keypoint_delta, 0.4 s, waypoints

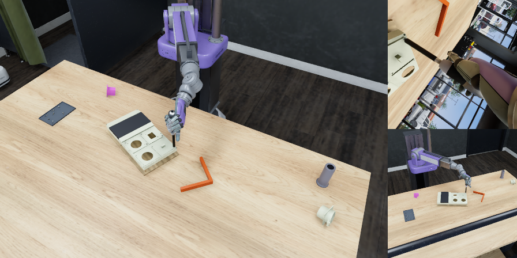R -118 837 833, -87 27 -41, 46 14 -88, 0, tips 65 96 79, 21 44 85, 5 35 81, -11 33 77, -28 41 74. Base. Camera 1021, 1 71 71, 100 -1 0

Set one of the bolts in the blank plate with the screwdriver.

R500498500500501499500501499t499499502i500498495m500500495r500500495l500500499 B500500500
